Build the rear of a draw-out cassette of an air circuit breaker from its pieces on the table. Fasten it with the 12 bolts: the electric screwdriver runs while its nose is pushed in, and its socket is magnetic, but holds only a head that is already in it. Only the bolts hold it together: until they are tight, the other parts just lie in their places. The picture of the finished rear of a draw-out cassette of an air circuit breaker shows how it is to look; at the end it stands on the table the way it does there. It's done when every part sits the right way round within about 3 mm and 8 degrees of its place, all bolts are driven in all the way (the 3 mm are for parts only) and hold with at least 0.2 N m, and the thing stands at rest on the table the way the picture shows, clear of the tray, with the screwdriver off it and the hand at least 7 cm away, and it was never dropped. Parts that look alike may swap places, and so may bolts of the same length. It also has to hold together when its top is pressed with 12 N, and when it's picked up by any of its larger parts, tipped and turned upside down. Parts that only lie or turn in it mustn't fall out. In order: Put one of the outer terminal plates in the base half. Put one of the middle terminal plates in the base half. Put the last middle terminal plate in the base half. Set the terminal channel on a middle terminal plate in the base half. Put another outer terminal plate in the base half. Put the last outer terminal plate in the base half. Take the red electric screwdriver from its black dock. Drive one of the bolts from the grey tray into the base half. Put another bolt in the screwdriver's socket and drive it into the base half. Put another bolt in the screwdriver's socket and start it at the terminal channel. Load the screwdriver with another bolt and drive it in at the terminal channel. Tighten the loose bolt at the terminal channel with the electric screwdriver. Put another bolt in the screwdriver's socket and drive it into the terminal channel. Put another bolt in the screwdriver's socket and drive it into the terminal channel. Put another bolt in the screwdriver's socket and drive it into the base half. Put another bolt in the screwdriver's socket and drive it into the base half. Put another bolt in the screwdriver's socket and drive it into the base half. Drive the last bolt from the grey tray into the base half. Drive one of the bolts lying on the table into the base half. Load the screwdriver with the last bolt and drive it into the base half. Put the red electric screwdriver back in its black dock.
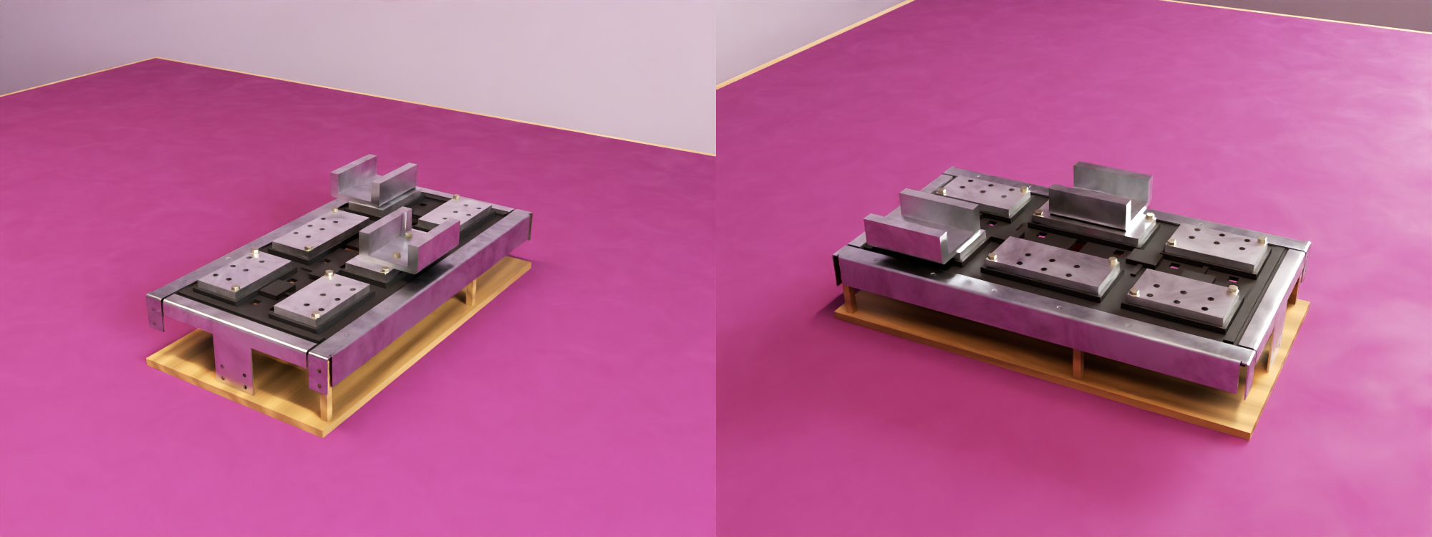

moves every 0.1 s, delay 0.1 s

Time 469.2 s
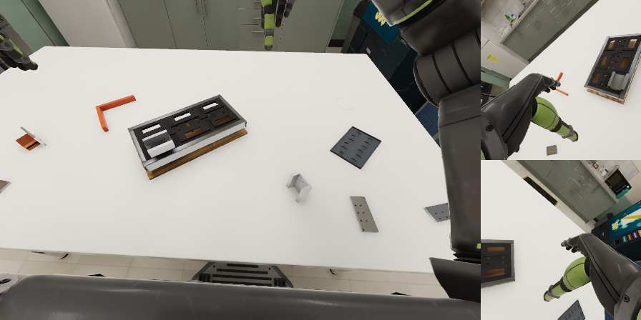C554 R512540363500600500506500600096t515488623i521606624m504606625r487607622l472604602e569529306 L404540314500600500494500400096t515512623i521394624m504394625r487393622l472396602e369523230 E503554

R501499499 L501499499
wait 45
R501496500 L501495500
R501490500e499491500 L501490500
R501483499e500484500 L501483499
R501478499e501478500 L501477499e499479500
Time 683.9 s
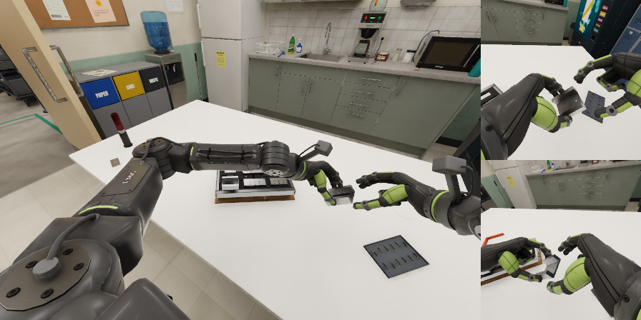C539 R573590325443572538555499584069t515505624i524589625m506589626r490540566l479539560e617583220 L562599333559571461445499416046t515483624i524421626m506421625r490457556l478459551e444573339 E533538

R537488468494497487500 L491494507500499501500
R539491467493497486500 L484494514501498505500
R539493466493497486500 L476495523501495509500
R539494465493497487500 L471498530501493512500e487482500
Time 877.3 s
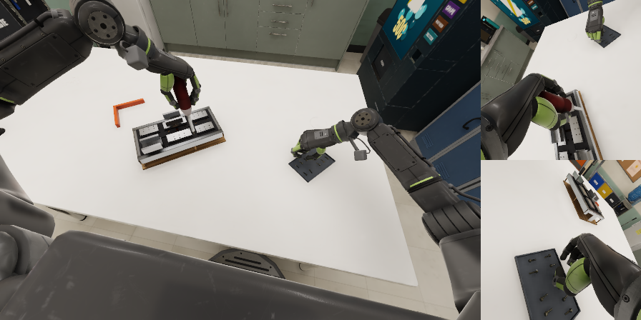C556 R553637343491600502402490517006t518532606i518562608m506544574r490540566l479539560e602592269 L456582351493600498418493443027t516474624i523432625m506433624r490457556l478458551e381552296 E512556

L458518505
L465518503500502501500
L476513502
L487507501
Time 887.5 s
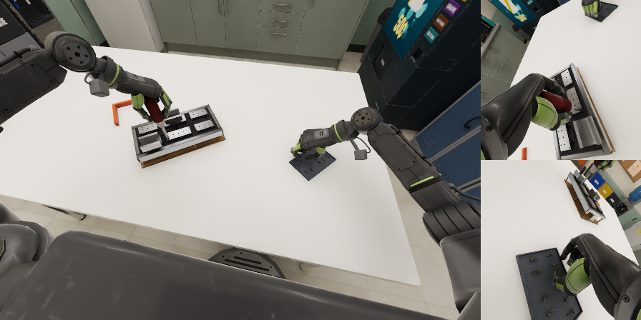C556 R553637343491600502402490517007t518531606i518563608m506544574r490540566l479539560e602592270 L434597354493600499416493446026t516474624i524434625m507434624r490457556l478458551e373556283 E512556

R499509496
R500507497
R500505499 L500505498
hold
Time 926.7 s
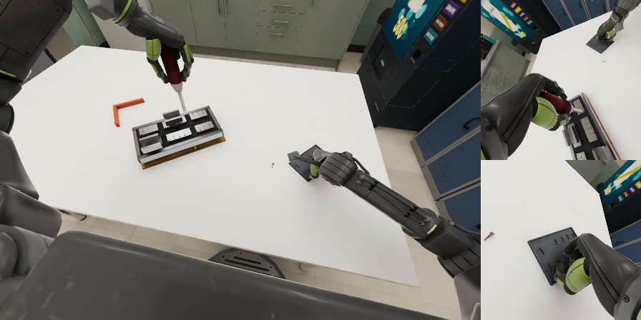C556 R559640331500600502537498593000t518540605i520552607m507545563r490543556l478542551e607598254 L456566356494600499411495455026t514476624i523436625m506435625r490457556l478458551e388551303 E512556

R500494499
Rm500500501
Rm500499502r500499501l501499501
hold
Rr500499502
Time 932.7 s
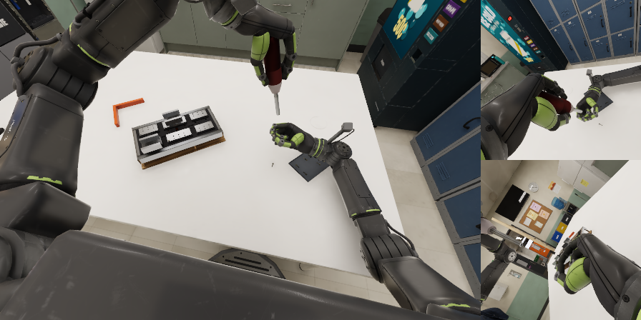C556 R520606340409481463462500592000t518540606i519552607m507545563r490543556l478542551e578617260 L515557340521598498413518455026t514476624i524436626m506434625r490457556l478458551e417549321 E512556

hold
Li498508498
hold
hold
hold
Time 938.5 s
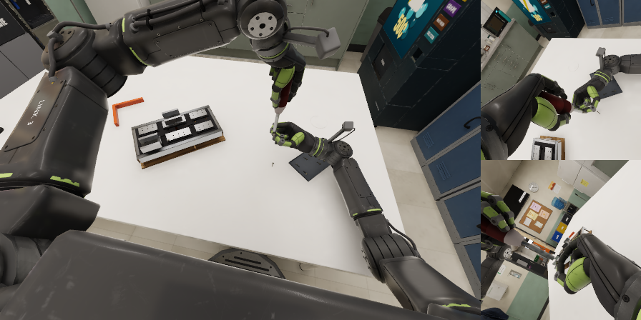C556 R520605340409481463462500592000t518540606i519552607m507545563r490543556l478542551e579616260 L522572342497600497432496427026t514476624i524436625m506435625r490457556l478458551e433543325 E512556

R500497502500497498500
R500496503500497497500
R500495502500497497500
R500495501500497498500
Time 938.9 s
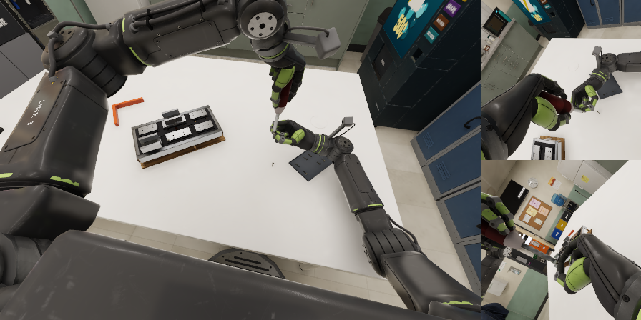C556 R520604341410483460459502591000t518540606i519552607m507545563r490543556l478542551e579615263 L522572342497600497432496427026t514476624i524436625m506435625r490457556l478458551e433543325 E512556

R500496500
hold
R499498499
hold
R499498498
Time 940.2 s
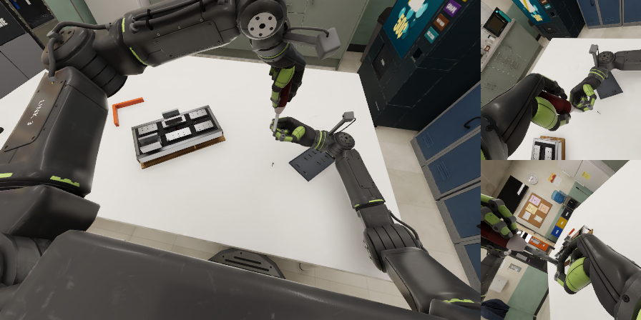C556 R520602342411484458457502590000t518540606i519552607m507545563r490543556l478542551e580613265 L522572342497600497432496426026t514476624i524436625m506434625r490457556l478458551e433543325 E512556

R500498497
R502498498
L500498499
R500498500
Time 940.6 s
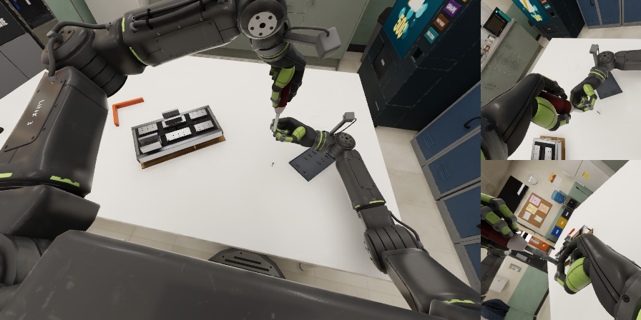C556 R520602341411484458457502590000t518540606i519552608m507545563r490543556l478542551e580613264 L522572342497600497432496427026t514476624i524436625m506435625r490457556l478458551e433543325 E512556

R499499500
R499501499 L499499499500500501500
R500502499
R500502499
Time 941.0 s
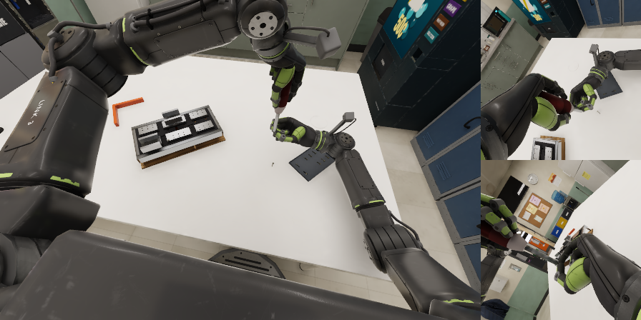C556 R520602341411484458457502590000t518540606i519552608m507545563r490543556l478542551e580613264 L522572342496600497432495427026t514476624i524436625m506434625r490457556l478458551e433543325 E512556

R500502499
R500501499
hold
hold
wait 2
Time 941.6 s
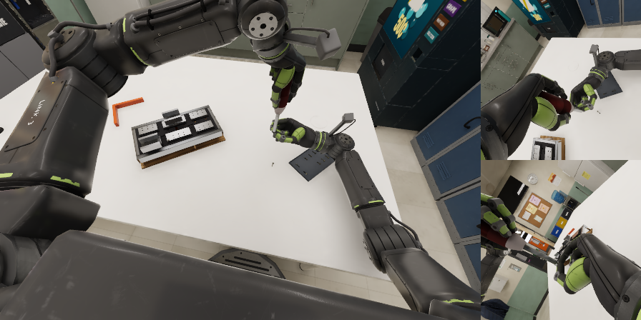C556 R520603341411484458457502590000t518540606i519552608m507545563r490543556l478542551e580613264 L522573342496600497432495427026t514476624i524436625m506434625r490457556l478458551e433543325 E512556

hold
Lt502484496
hold
hold
Lt501484496
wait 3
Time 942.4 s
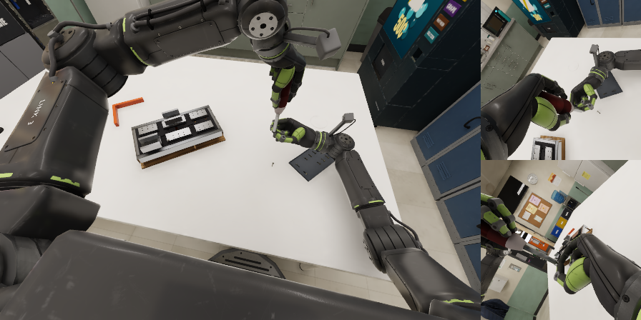C556 R520603341411484458457502590000t518540606i519552608m507545563r490543556l478542551e580613264 L522573342496600497432495427026t515476624i524436625m506434625r490457556l478458551e433543325 E512556

hold
hold
hold
hold
hold
hold
Li498509497
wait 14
Lt500484496
hold
hold
hold
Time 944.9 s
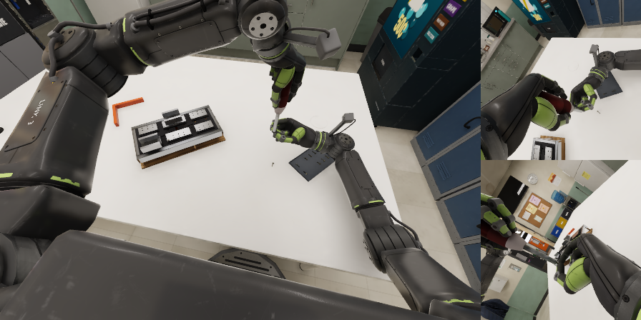C556 R520603341411484458457502590000t518540606i519552608m507545563r490543556l478542551e580613264 L522573342496600497432495427026t514476624i524436625m506434625r490457556l478458551e433543325 E512556

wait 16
Rt499503499
Rt499502499i501496496
Rt500501500i501498499
Rt500499500i500501500
Rt500497500i499503500
R500499499t500494501i499505500
Rt500495500i499507500m500499505r500499502l500500502
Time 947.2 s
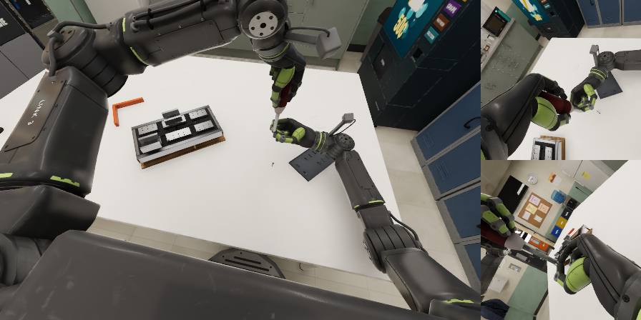C556 R520603341411484458457502590000t518539606i519553608m507545563r490543556l478542551e580613264 L522572342496600497432495427026t514476624i524436625m506435625r490457556l478458551e433543325 E512556

Rm500499506r500498506l501498505
Rm499500506r500499504l500499503
Rm499500506r500497504l501498505
Rm500500502r500498504l501499504
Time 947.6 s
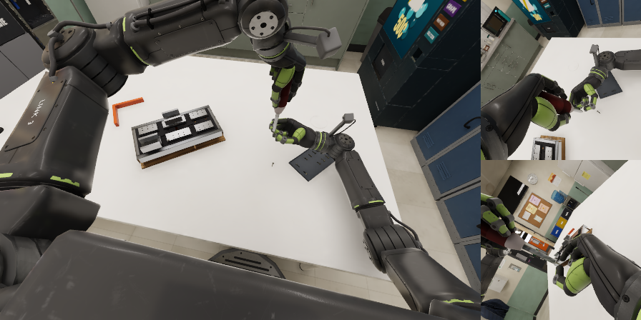C556 R520603341411484458457502590003t518534606i518560608m507544568r490541560l478540555e580613264 L522572342496600497432495427026t514476624i524436625m506434625r490457556l478458551e433543325 E512556

Rm500500502l501499504
Rm500500502
Rr500500502l500500501 Lt501484496
R500499499m500500502r500501501l500500501
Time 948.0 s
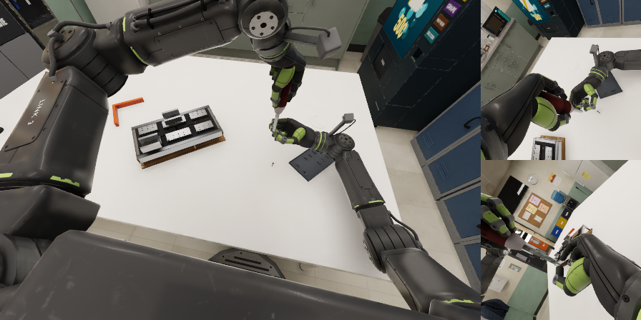C556 R520603341411484458457502590004t518534606i518560608m506544572r490539564l479539559e580613264 L522572342496600497432495427026t514476624i524436625m506434625r490457556l478458551e433543325 E512556

R501500500t499504500i500496500m500500502r500501502
R504501502501500499500t500502499i500498499m500500501r500501500 L500497499
R509503503503500498500t500503498i501497498m500500498r500501498l500500498 L500496499i498509498
R516506505510501494500t501504498i501497498m500500497r500500497l501500497 L495495500
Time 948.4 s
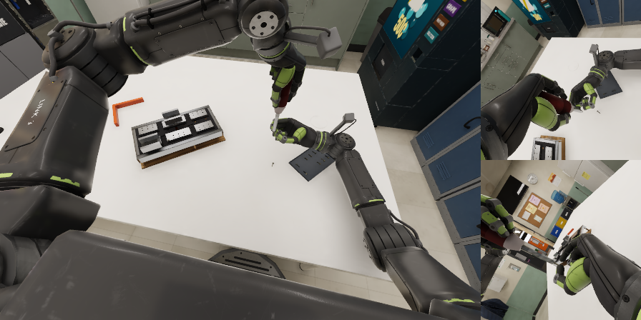C556 R522604342411486457457502590000t518536606i518558607m506544574r490540566l479539560e580613265 L522572342496600497432495427026t514476624i524436625m506434625r490457556l478458551e433543325 E512556

R522509507517501490500r500500498l501500498e507484512 L487494502500501500500
R527510507525499485500t500501500 L474496507500503500500
R529511505532497480500t499496501i499503501m500500502r500500501l500500501 L462500511500505500500
R528513504535495477500t499494502i498505502r500500502l500500502 L453504514500505500500
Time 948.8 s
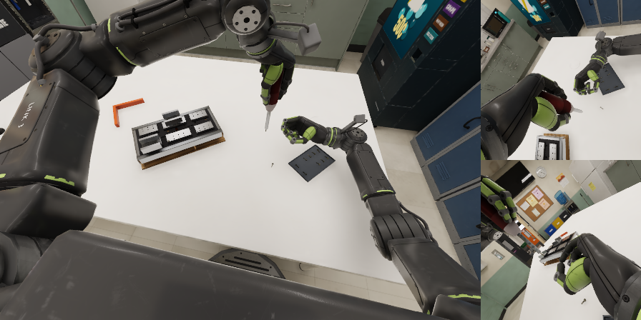C556 R532611345411514457455483588000t518539604i519556606m506544571r490540563l479539557e582608270 L514572344496600497430495429026t514476624i523436626m506435625r490457556l478458551e427543324 E512556

R527514504535493477500t500493502i499507502 L450504515500505499500m501507498
R527517503534490476500m500500502r500500502 L450506516500505500500
R527519502534487475500 L450506517500505500500
R526519502532485474500t500499500 L451507518500505500500
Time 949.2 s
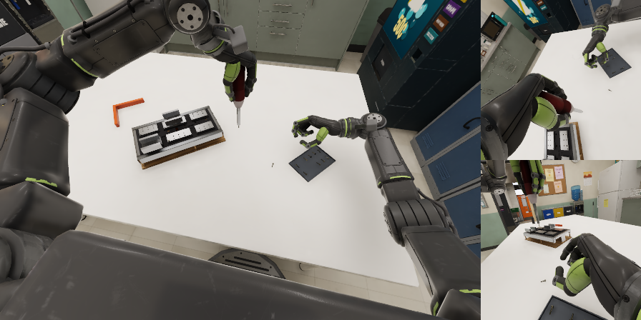C556 R545620347430563468435462566006t518532606i518562608m506544573r490540566l479539559e588600275 L494575351496600498425496434026t514476624i523436626m507434625r490457556l478458551e409549318 E512556

R525520501529483474500 L451508518500504501500e468506480
R522520501526481473500 L453510517500504501500
R520521500524481473500e509489501 L453512515500505500500
R515518500519484477500 L454515515500505500500
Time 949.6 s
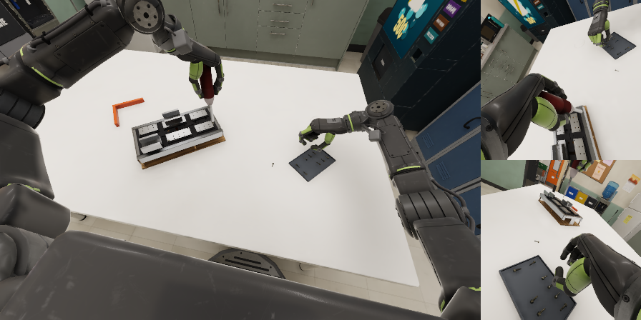C556 R557630349468594488409473530007t518531606i518563608m506544574r490540566l479539559e592594277 L473580359496600498421495439026t514476624i523436626m507434625r490457556l478458551e395552309 E512556

R511515499513488483500 L455518515501505500500
R506510499508493490500 L460519514501504501500
R503505499503497495500 L467518512500504501500m499507497
R502502499 L478513508
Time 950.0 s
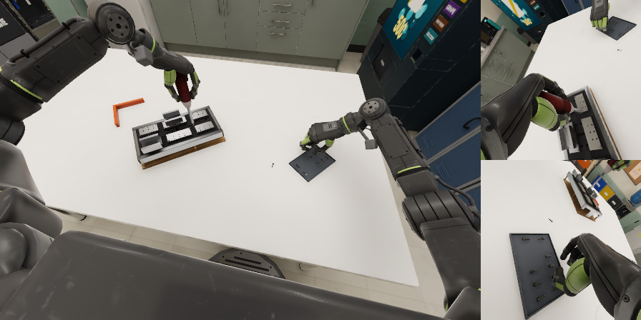C556 R562637350490600501401490513007t518531606i518563608m506544574r490540566l479539559e595593276 L456587366496600499417496444026t514476624i523436626m507434625r490457556l478458551e387556302 E512556

R501499499500500500500 L487507505500501500500
L495502502
L499499500
hold
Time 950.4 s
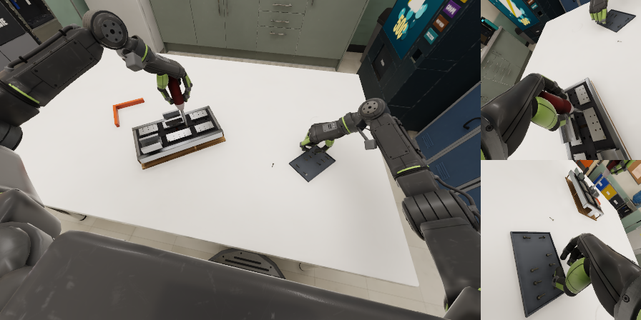C556 R562637350492600501401492512007t518531606i518563608m506544574r490540566l479539559e595592276 L449592369496600498416495446026t514476624i523436626m506435625r490457556l478458551e385558300 E512556

hold
hold
hold
hold
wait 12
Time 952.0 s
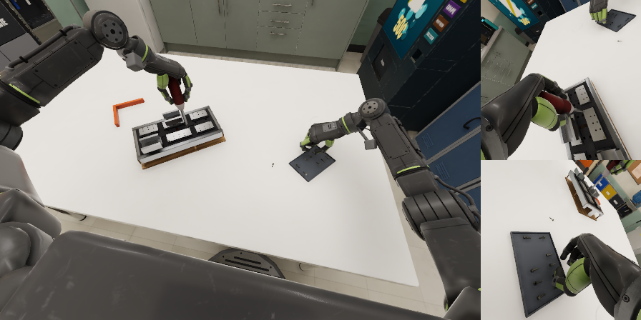C556 R562637350492600501401492512007t518531606i518563608m506544574r490540566l479539559e594593276 L449592369495600498416495446026t514476624i523436626m506435625r490457556l478458551e385558300 E512556

hold
hold
hold
hold
Li499508497
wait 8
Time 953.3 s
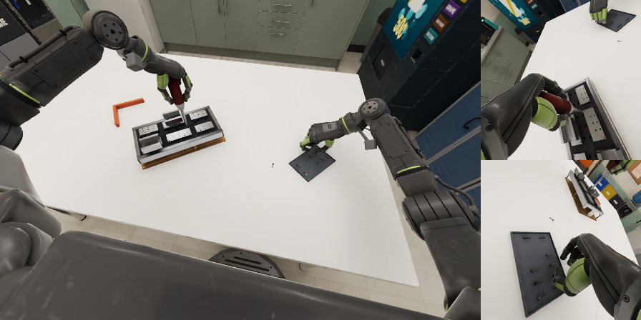C556 R562637350492600501401492512007t518531606i518563608m506544574r490540566l479539559e594593276 L449592369495600498416495446026t514476624i523436625m506435625r490457556l478458551e385558300 E512556

hold
hold
hold
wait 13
Li499508498
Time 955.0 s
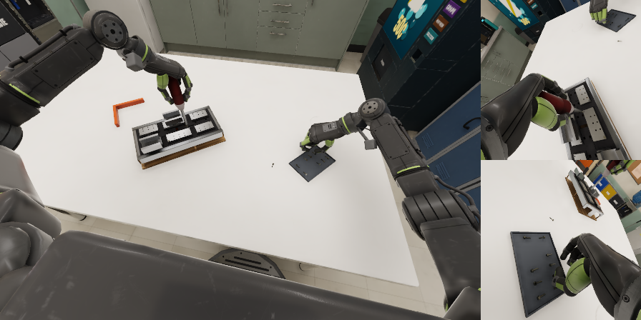C556 R562637350492600501401492512007t518531606i518563608m506544574r490540566l479539559e594593276 L449592369495600498416495446026t514476624i524436625m506434625r490457556l478458551e385558300 E512556

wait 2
L501499498
L501500498
L501501498
L501501498
L502501498
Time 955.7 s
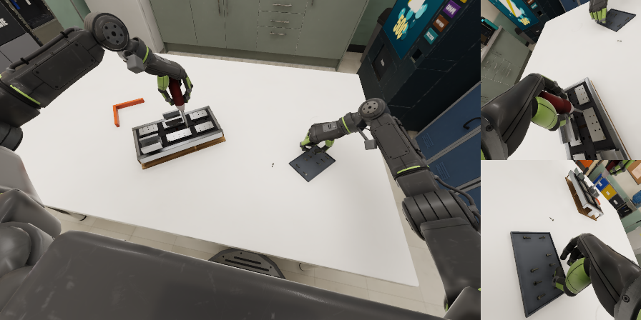C556 R562637350492600501401492512007t518531606i518563608m506544574r490540566l479539559e594593276 L449593368496600498416495446026t514476624i524436625m506434625r490457556l478458551e385558300 E512556

L502502499
L501502499
L500501499
L500501499
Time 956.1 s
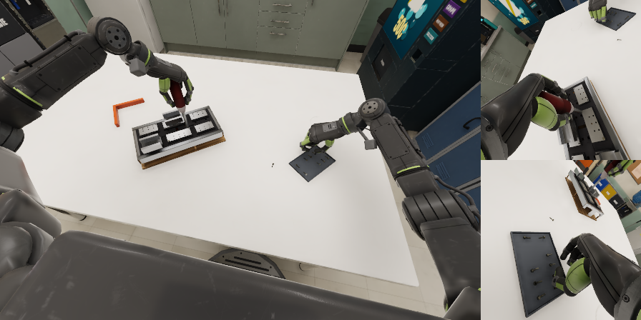C556 R562637350492600501401492512007t518531606i518563608m506544574r490540566l479539559e594593276 L449595368495600498416495446026t514476624i524436625m506434625r490457556l478458551e385559300 E512556

L501501499
L501500498
hold
hold
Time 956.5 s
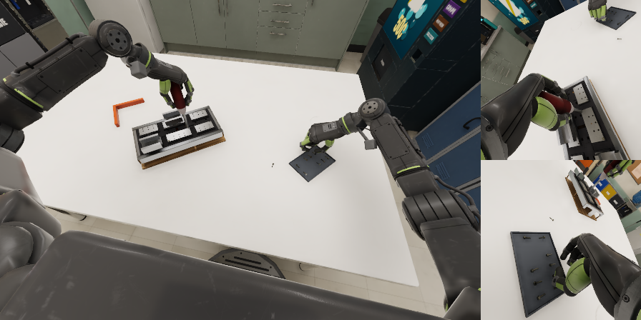C556 R562637350492600501401492512007t518531606i518563608m506544574r490540566l479539559e594593276 L449596368495600498416495446026t514476624i524436625m506434625r490457556l478458551e385559299 E512556

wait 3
L501499499t502479494i499511497m500510496
L501501499t503473492i498514496m500512495
L501503499
L500505498t503471491i497515495m499514495
L500506499
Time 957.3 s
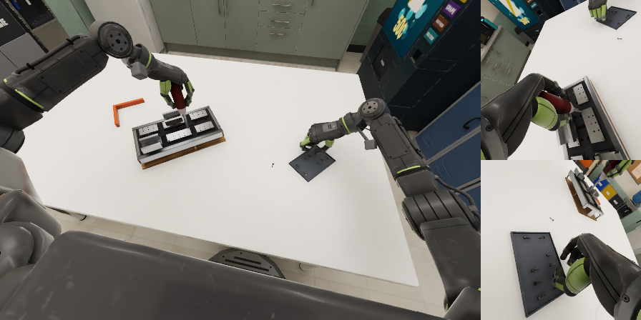C556 R562637350492600501401492512007t518531606i518563608m506544574r490540566l479539559e594593276 L449597369496600499416496446025t514476624i524437626m507435625r490457556l478458551e385560300 E512556

Li498514495
L500504499
Lt503471490
L500505498
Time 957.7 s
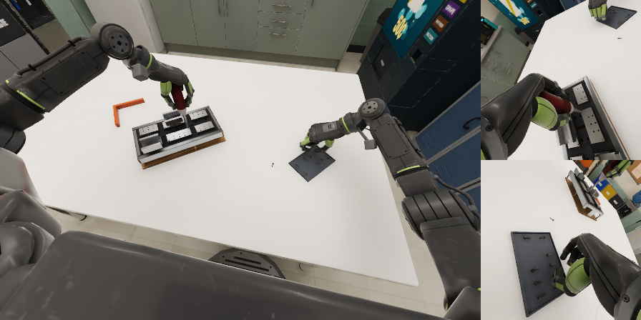C556 R562637350492600501401492512007t518531606i518563608m506544574r490540566l479539559e594593276 L449597369496600499416496446025t514476624i524437625m506436625r490457556l478458551e385560300 E512556

hold
hold
hold
L500505499
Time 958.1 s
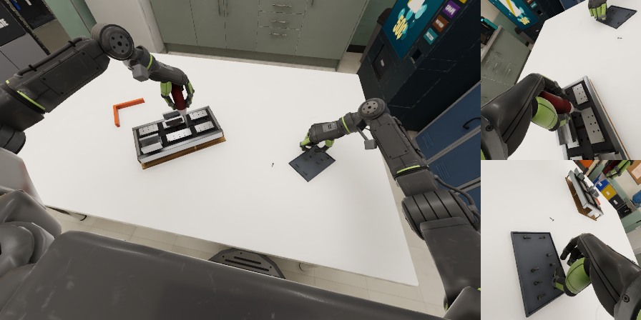C556 R562637350492600501401492512007t518531606i518563608m506544574r490540566l479539559e594592276 L449598369496600499416496446025t514476624i524437625m506436625r490457556l478458551e385560300 E512556

hold
L500505498
hold
hold
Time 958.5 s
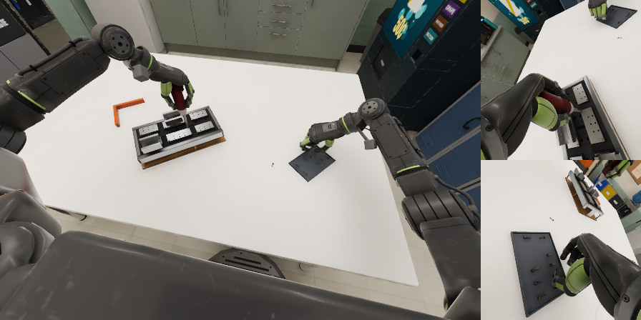C556 R562637350492600501401492512007t518531606i518563608m506544574r490540566l479539559e594592276 L449598369496600499416496446025t514476624i524437625m506436625r490457556l478458551e385560300 E512556

hold
hold
Le505523501
hold
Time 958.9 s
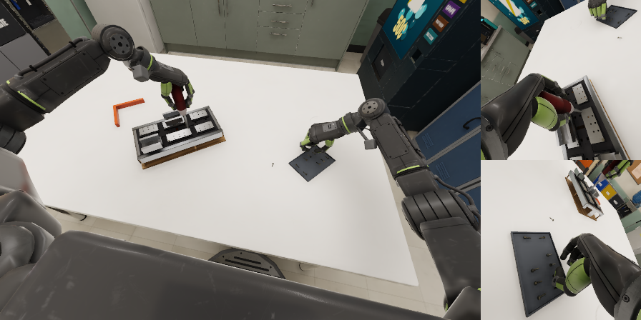C556 R562637350492600501401492512007t518531606i518563608m506544574r490540566l479539559e594592276 L449598369495600499416496446025t514476624i524437625m506436625r490457556l478458551e385560300 E512556

L499506499
hold
L500505498
hold
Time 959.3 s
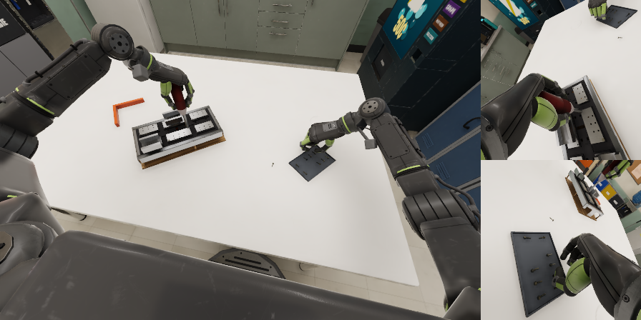C556 R562637350492600501401492512007t518531606i518563608m506544574r490540566l479539559e594592276 L449598369496600499416496446025t515476624i524437625m506436625r490457556l478458551e386565300 E512556

hold
hold
L500505498
hold
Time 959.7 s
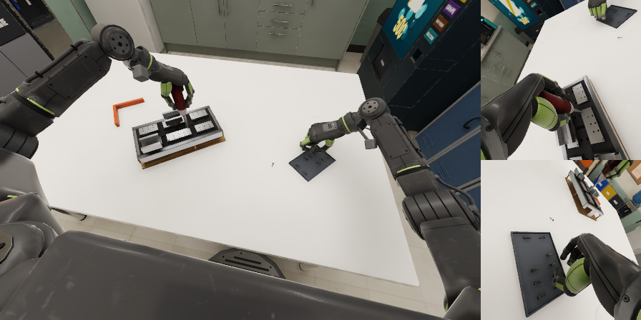C556 R562637350492600501401492512007t518531606i518563608m506544574r490540566l479539559e594592276 L449598369496600499416496446025t515476624i524437625m506436625r490457556l478458551e386565300 E512556

hold
hold
L500505499
hold
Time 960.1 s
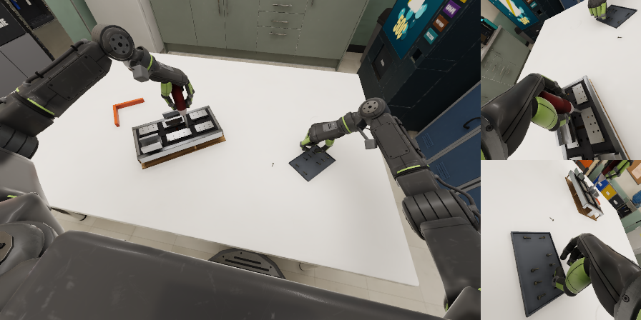C556 R562637350492600501401492512007t518531606i518563608m506544574r490540566l479539559e594592276 L449598369496600499416496446025t515476624i524437625m506436625r490457556l478458551e386565300 E512556

L500505498
R500500499
R500502499500499500500
R499505497 L499505498
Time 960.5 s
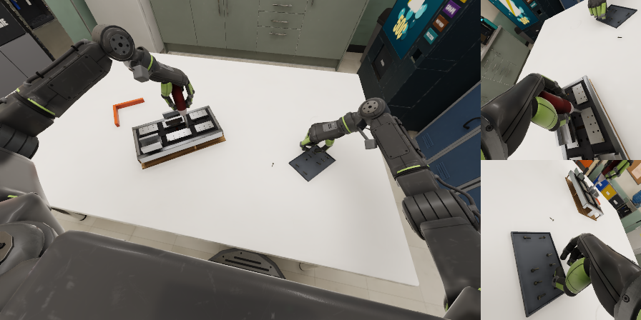C556 R562637350492600501401492512007t518531606i518563608m506544574r490540566l479539559e594592276 L449598369496600499416496446025t515476624i524437625m506436625r490457556l478458551e386565300 E512556

R499507496501498500500
R499509495
R499509496500499500500 L500505498
R500507498
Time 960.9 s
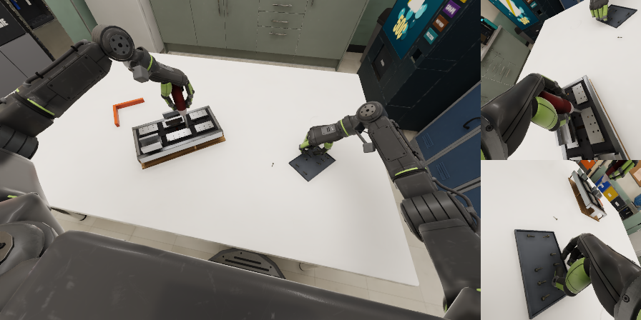C556 R562640349492600502401492510007t518531606i518563608m506544574r490540566l479539559e594594276 L449598369496600499416496446025t515476624i524437625m506436625r490457556l478458551e386565300 E512556

R500504499
R500502499
L500506499
hold
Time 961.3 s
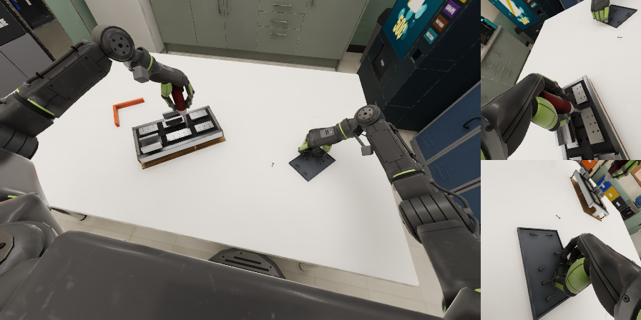C556 R562642349492600502401492510007t518532606i518563608m506544574r490540566l479539559e594594276 L449598369496600499416496446025t515476624i524437625m506436625r490457556l478458551e386565300 E512556

hold
Rt500499501
hold
Rt500500501i500499500
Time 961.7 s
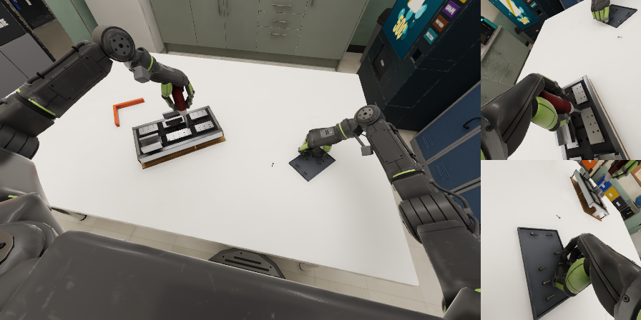C556 R562642349492600502401492510006t518532605i518563608m506544574r490540566l479539559e594594276 L449599369496600499416496446025t515476624i524437625m506436625r490457556l478458551e386565300 E512556

R499502500t500503500i500496499m500500499r500500499l500500499 Li497515495m500511495
Rt500505499i500495498m500500497r500500497l500500497 Lt492472491
Rt501506498i501494497 Lt488474491
R500501499t501505499m500500497r500500497 L500506498m501512495
